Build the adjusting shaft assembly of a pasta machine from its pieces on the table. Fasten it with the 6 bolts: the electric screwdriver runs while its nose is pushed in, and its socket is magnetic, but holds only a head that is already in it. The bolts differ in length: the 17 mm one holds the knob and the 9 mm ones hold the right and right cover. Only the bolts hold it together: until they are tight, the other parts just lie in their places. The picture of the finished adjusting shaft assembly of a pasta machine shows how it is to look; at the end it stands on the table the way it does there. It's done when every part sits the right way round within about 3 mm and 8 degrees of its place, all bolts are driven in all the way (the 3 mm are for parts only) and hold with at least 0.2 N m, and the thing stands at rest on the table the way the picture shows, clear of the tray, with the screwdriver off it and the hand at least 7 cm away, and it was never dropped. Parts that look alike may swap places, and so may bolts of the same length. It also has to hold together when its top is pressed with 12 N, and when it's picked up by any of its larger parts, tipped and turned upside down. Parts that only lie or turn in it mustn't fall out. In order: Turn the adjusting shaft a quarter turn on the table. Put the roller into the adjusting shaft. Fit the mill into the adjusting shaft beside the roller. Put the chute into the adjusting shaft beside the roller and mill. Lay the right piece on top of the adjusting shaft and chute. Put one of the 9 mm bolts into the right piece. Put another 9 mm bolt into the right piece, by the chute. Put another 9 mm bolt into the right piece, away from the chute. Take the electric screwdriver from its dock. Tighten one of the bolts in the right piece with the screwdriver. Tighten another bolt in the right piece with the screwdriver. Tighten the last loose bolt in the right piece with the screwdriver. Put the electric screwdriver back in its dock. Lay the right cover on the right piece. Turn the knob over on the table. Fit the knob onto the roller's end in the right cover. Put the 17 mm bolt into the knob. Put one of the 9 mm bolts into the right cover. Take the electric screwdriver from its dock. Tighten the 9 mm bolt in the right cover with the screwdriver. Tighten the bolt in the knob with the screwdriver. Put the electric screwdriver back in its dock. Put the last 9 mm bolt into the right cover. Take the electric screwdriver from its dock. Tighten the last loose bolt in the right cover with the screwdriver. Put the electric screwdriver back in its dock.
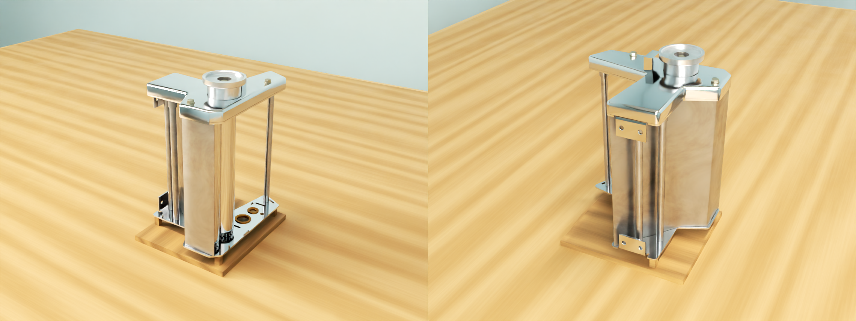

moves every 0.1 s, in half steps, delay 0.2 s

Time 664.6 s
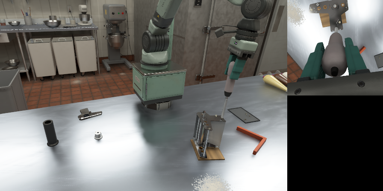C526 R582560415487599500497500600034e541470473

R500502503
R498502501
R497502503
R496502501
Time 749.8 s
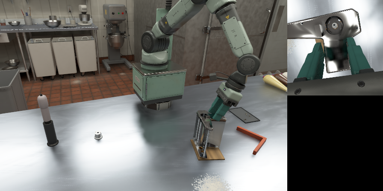C526 R574603416462593500499500600041e562489461

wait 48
R503498500
hold
hold
hold
hold
hold
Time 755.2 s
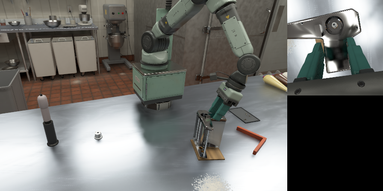C526 R574603416462593500499500600041e562489461

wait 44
R500502500
hold
hold
hold
R500500500
hold
hold
hold
hold
hold
hold
hold
hold
hold
hold
R498500501
hold
hold
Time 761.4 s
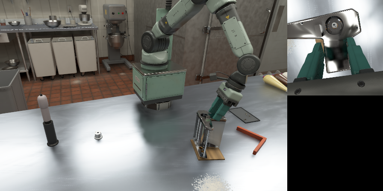C526 R574603416462593500499500600041e562489461

hold
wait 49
R500500500500500500514
R500500500500500500512
hold
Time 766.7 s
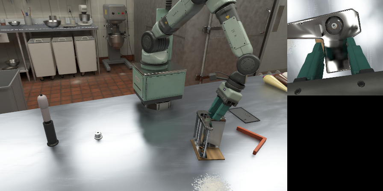C526 R574603416463593500499500600041e562489461

hold
hold
R500496500
R500488500
R499478498
